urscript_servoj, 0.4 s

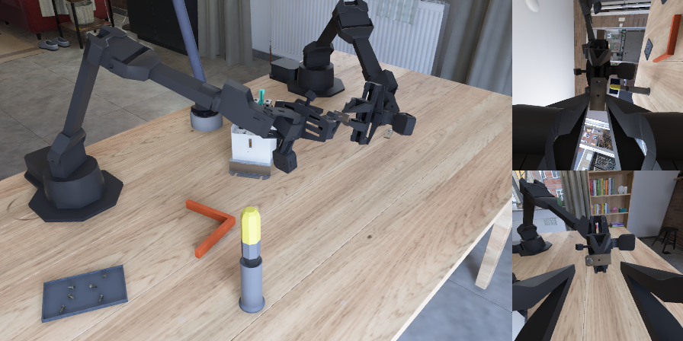R joints 29 28 83 85 55 75, 485 -47 205, 5 96 -27, 100 -5 0, 54. L joints 31 46 76 120 73 -40, 494 7 189, -1 -97 26, -1 -26 -97, 16. Camera 1019 -832 664, -59 60 -54, 72 69 -1
servoj([0.5006, 0.4817, 1.4555, 1.4906, 0.9648, 1.3048]) # right
rq_move(47) # right
servoj([0.5478, 0.7978, 1.3285, 2.0940, 1.2821, -0.7018]) # left
rq_move(192) # left

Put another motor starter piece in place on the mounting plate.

servoj([0.5381, 0.5347, 1.3863, 1.4835, 0.9386, 1.3245]) # right
rq_move(230) # left
